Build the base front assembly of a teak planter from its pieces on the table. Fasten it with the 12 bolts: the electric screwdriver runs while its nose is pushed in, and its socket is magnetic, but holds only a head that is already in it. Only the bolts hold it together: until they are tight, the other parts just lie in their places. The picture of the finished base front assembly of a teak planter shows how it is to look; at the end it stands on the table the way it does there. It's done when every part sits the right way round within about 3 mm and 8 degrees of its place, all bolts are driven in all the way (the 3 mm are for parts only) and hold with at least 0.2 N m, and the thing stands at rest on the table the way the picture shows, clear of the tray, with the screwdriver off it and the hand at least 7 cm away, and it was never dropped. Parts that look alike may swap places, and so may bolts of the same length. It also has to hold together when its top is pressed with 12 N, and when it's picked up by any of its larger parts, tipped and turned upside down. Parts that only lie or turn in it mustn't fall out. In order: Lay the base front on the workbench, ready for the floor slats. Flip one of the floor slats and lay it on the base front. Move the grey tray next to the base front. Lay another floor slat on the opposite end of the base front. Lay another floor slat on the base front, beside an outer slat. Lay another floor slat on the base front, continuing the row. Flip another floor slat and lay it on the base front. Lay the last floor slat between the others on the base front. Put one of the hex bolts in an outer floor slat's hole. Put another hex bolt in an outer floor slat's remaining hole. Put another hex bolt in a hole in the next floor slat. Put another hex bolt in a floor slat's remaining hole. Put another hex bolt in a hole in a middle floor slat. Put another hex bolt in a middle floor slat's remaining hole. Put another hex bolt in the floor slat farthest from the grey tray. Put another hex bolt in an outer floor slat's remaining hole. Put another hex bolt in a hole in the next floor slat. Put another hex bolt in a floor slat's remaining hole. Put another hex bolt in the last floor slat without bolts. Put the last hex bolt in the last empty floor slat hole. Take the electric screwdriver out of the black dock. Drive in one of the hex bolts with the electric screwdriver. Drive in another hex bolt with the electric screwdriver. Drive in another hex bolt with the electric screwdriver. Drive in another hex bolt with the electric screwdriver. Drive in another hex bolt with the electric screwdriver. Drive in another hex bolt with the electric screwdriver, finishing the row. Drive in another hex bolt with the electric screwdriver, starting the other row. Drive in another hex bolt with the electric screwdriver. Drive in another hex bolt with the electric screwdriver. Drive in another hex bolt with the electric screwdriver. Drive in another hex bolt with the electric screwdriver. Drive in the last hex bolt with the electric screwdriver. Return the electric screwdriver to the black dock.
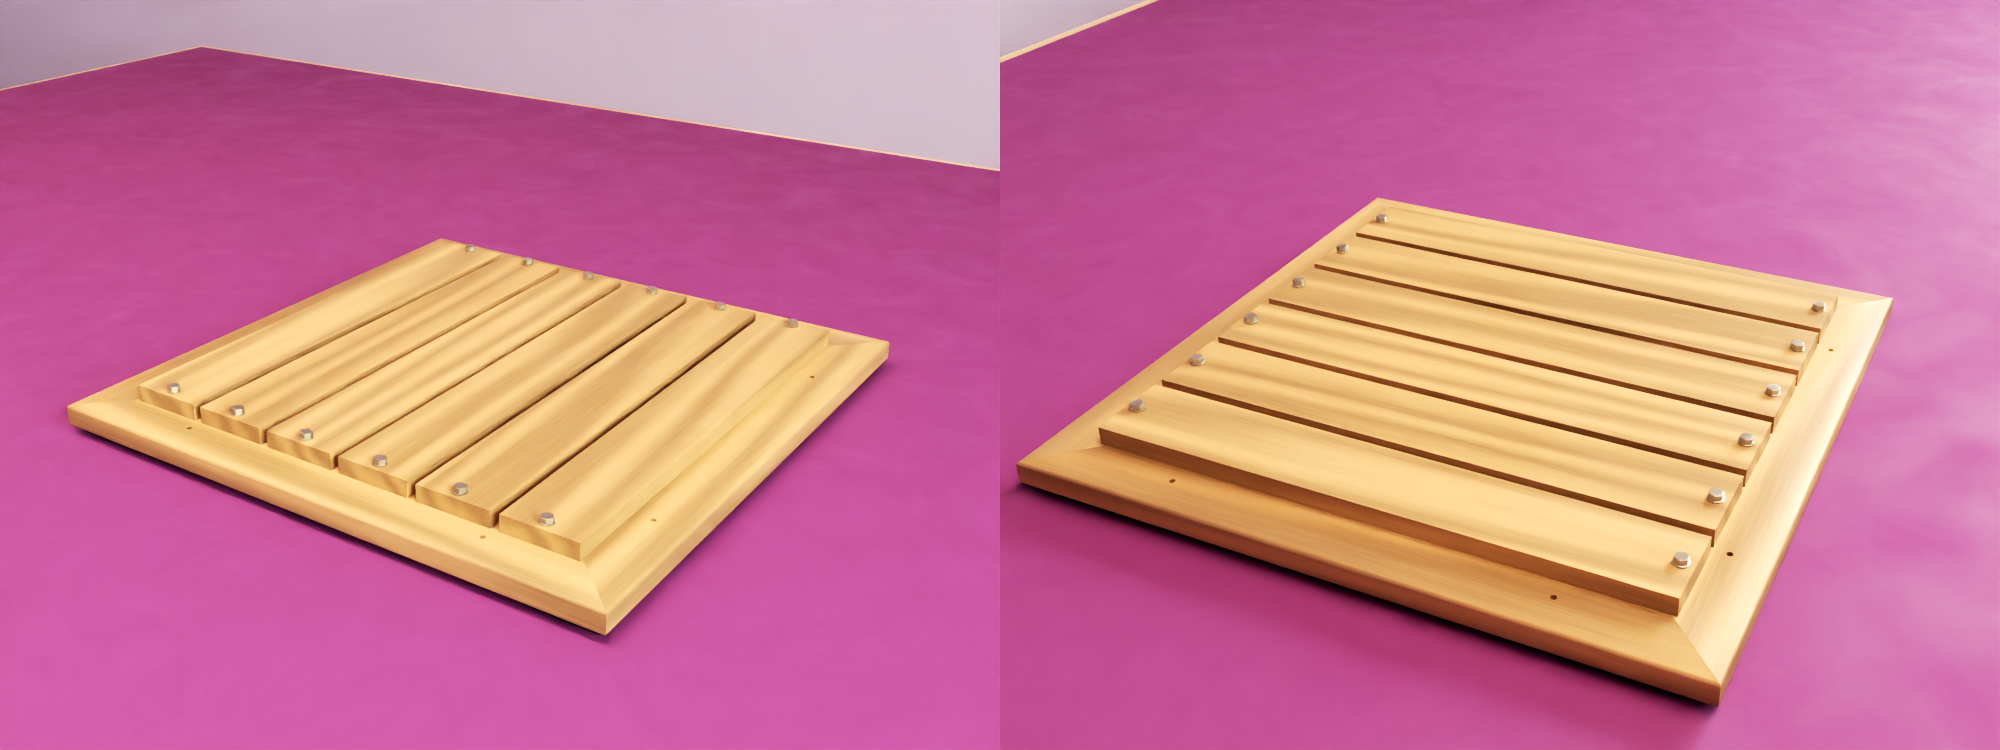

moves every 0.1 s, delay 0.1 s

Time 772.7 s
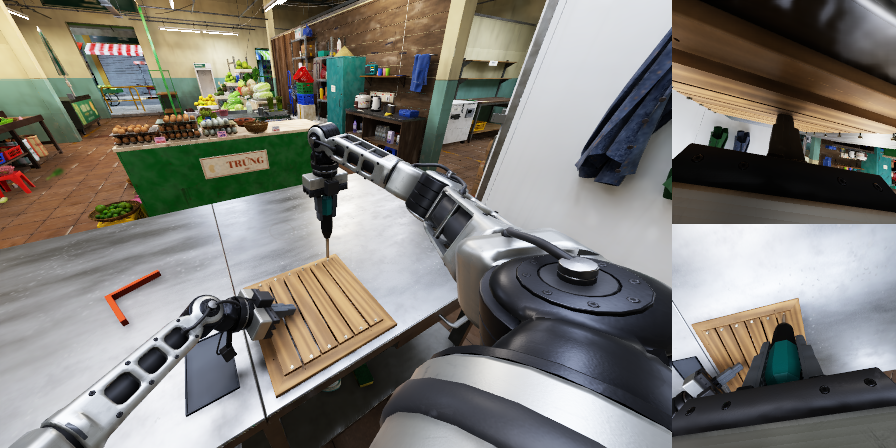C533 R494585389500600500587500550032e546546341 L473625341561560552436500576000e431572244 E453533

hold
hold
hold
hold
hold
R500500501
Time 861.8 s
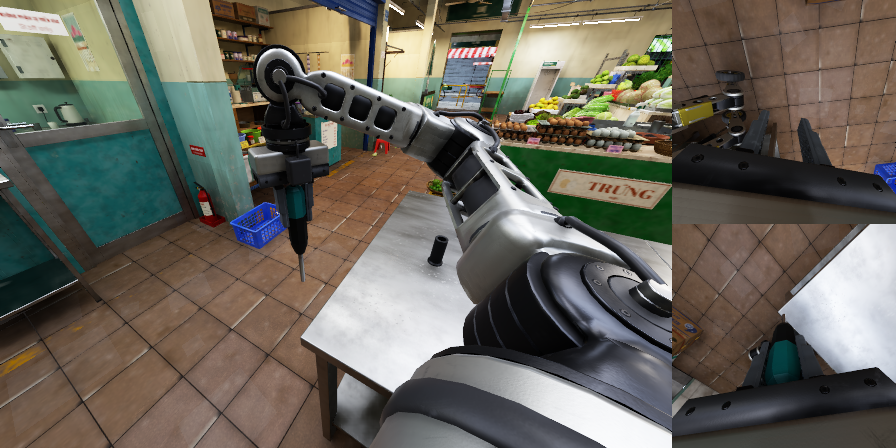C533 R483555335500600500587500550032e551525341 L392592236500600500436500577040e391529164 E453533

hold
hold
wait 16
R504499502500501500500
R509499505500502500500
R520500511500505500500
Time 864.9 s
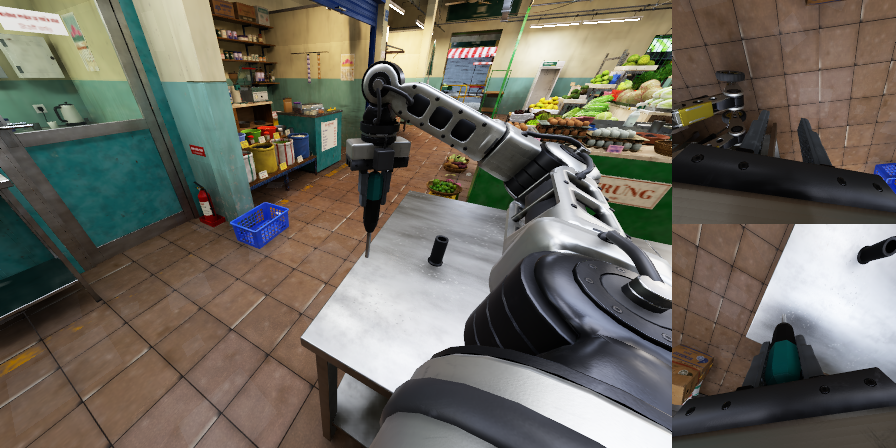C533 R525558360500600501599500516032e583532327 L391592236500600500436500577040e391529164 E453533

R543502524500511500500
R542501525500511500500
R542501525500511499500
R541502525500511499500
R541502525501511500500
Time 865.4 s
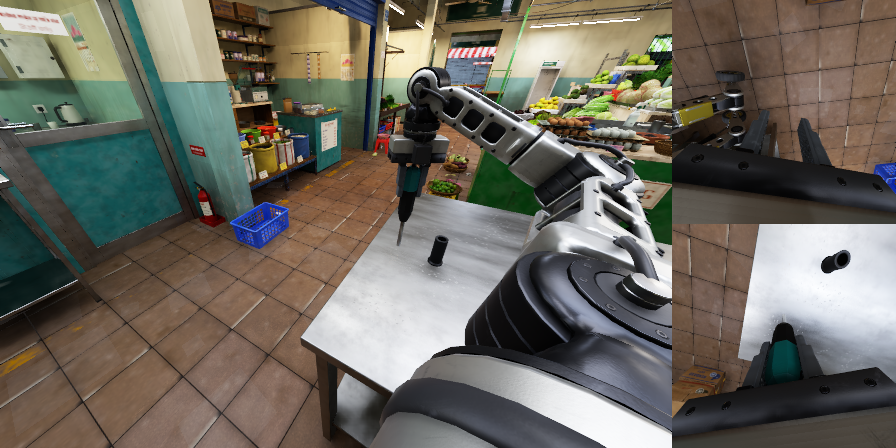C533 R545559372500600500600500498032e588533322 L391592236500600500436500577040e391529164 E453533

R542502525501510500500
R543502525501510500500
R543502525500511500500
R542501525500511499500
R538501524501510499500
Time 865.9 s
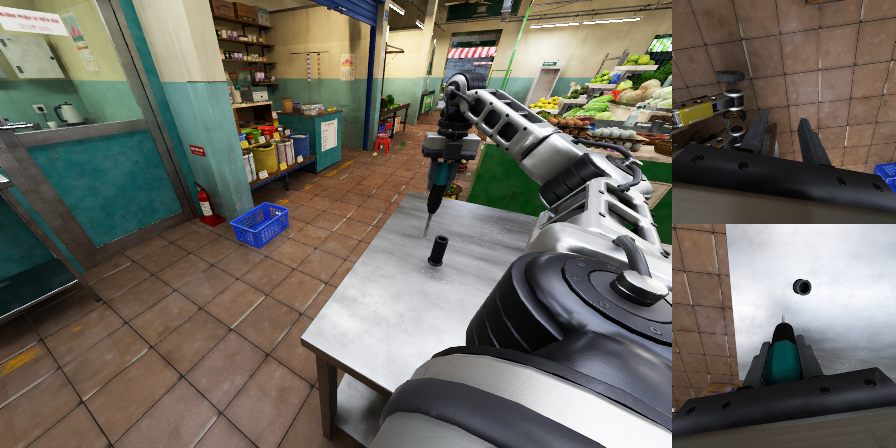C533 R571561387500600500597500476032e587533323 L391592236500600500436500577040e391529164 E453533

R532501521501508500500
R522500514500505500500
R511499508500503499500
R504498503
R500498501
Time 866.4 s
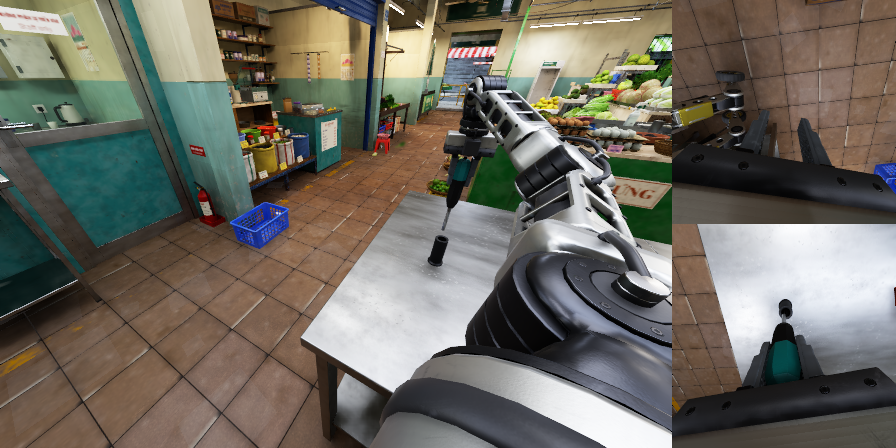C533 R584562395500600500594500466032e583532327 L391592236500600500436500577040e391529164 E453533

hold
hold
hold
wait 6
R500499499
R500500499
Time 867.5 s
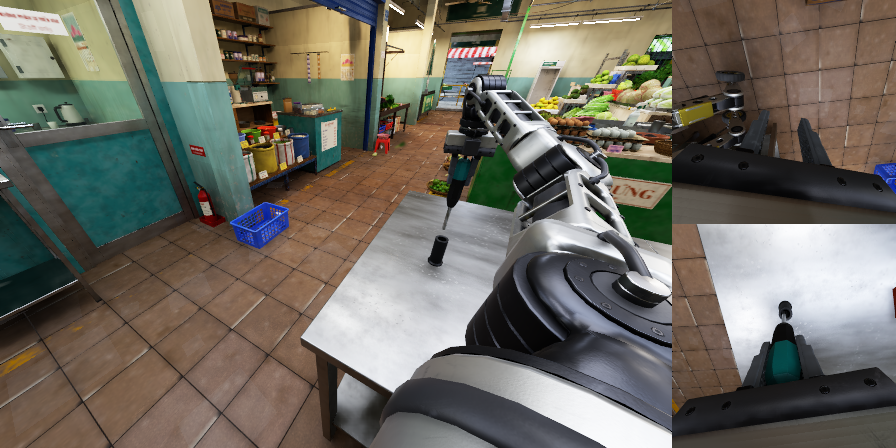C533 R584562395500600500594500465032e582532327 L391592236500600500436500577040e391529164 E453533

R501503499
R501508498
R501513497
R500518496
R500523497
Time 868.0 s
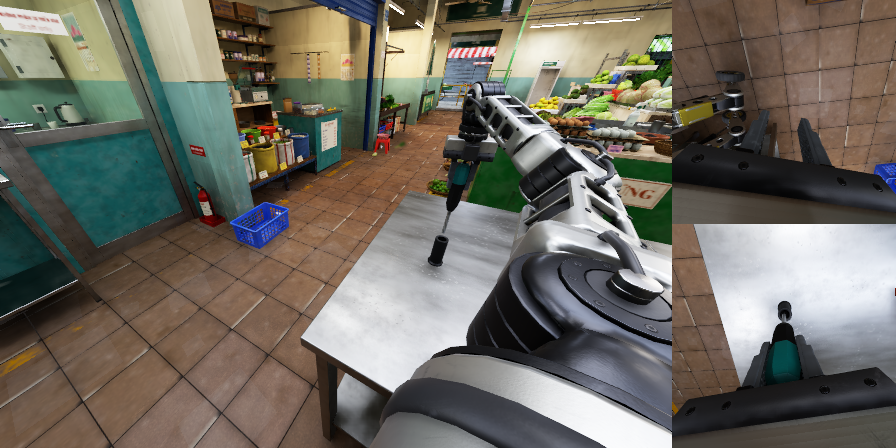C533 R584565394501600500594500466032e585533326 L391592236500600500436500577040e391529164 E453533

R501526498
R501527499
R500527500
R500526500
R500524500
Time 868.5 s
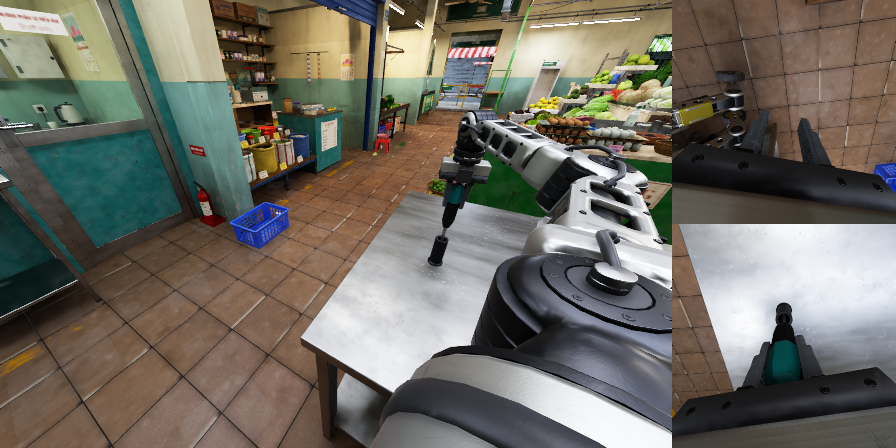C533 R584580394500600500594500466031e589533322 L391592236500600500436500577040e391529164 E453533

R501520499
R500515500
R500511500
R499507500
R500504500
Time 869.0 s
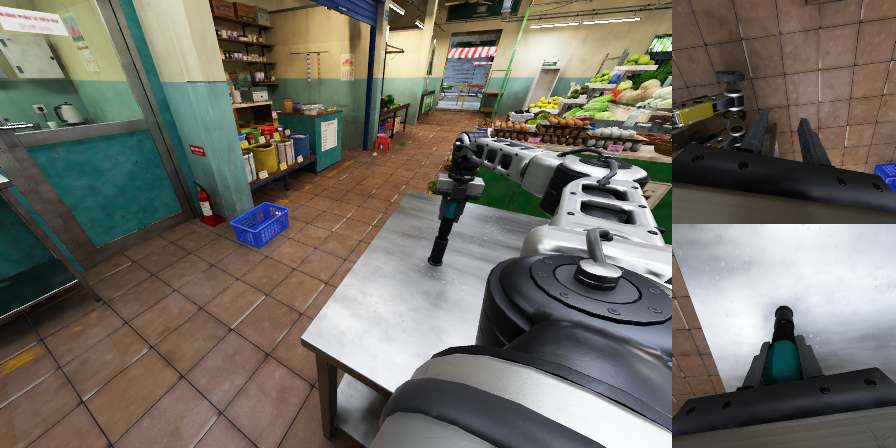C533 R584591394500600500594500466032e589534322 L391592236500600500436500577040e391529164 E453533

R499501500
hold
hold
R500499500
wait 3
R500500500501500500526
hold
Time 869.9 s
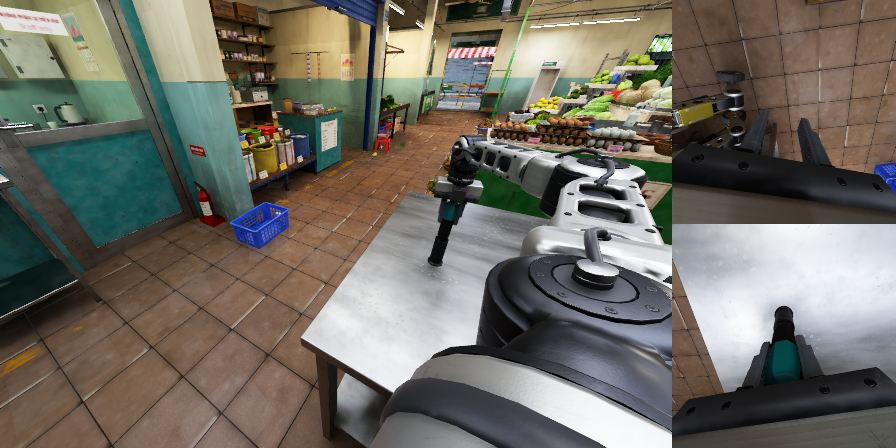C533 R584592394501600500594499466032e589534322 L391592236500600500436500577040e391529164 E453533

hold
hold
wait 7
R500496500
R500491500
R500481500
